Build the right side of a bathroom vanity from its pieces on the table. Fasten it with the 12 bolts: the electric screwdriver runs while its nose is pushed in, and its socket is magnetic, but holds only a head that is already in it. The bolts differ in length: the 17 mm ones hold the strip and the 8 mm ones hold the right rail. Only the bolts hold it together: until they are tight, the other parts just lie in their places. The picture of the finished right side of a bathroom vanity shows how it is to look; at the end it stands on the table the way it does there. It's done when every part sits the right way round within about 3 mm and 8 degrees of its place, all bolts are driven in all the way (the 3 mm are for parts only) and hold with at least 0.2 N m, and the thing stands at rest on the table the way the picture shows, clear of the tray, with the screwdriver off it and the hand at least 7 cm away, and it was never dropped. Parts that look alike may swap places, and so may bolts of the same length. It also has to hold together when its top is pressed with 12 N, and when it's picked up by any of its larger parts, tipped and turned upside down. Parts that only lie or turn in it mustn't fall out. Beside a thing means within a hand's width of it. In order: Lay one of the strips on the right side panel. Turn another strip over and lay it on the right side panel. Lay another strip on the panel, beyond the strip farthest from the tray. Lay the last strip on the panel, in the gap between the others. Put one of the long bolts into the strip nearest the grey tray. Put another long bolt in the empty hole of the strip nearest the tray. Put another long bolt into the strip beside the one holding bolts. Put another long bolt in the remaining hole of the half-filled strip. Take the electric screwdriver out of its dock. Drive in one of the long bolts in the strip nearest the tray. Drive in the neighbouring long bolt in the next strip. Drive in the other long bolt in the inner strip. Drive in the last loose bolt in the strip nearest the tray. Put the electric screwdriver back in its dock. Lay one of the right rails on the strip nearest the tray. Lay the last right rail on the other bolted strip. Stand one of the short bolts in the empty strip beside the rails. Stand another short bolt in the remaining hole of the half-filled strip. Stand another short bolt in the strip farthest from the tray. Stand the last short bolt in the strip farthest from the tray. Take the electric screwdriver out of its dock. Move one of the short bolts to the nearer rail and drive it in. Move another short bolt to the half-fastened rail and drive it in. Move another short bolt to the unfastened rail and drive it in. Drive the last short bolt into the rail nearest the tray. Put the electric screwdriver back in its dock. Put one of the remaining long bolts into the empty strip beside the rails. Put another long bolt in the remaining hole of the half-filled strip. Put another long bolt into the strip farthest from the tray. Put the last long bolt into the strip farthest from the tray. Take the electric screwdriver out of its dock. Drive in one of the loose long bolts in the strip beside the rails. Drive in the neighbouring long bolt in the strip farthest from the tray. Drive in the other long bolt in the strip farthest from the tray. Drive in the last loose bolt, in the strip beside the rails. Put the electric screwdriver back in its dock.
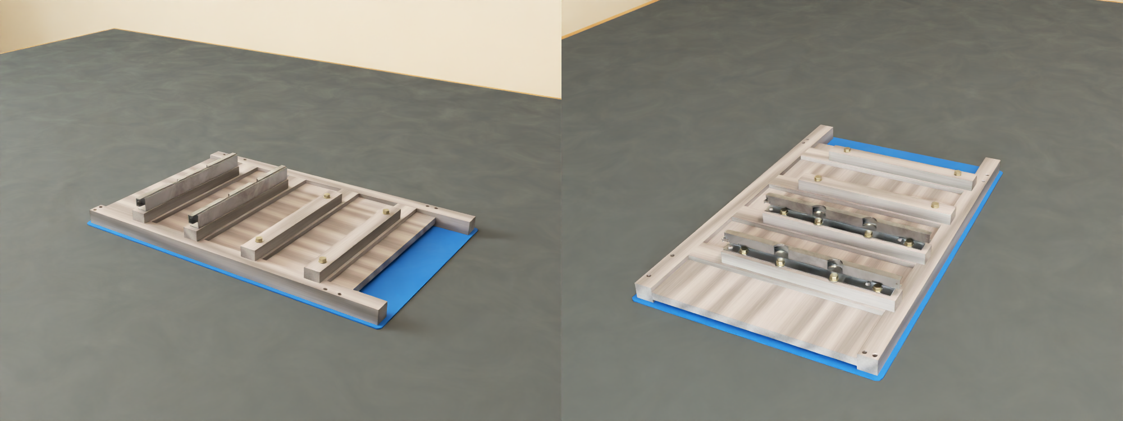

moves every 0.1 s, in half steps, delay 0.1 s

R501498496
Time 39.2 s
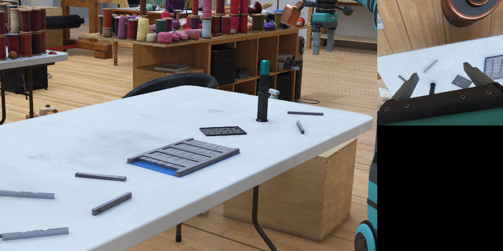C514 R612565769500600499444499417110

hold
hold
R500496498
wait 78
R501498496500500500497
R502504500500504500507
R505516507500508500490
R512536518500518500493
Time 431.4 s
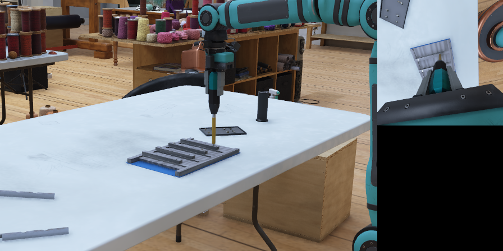C514 R521593722502600498579497439034

R502502498
hold
R502504498
hold
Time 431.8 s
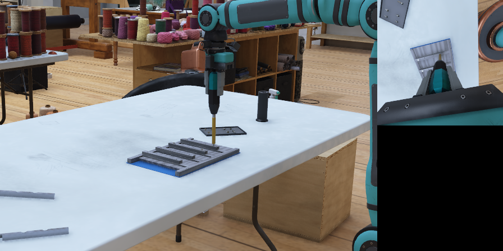C514 R521594722502600498579497439034

hold
hold
hold
hold
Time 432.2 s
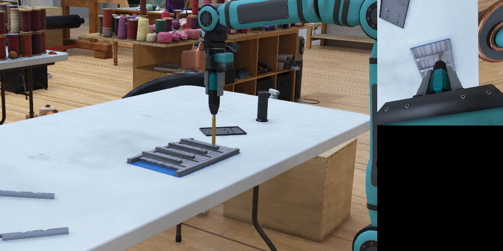C514 R521594722502600498579497439034

hold
R500504498
hold
R502504498
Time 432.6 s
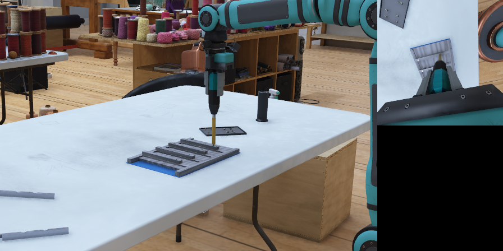C514 R521594722502600498579497439034

hold
hold
hold
R502504498
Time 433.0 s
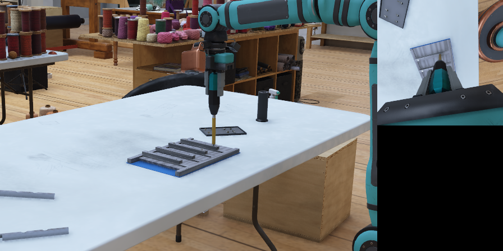C514 R521594722502600498579497439034

hold
hold
hold
R500504498
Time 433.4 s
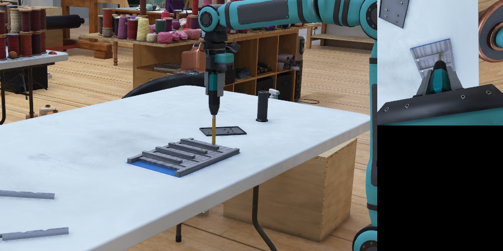C514 R521594722502600498579497439034

hold
hold
hold
R502504498
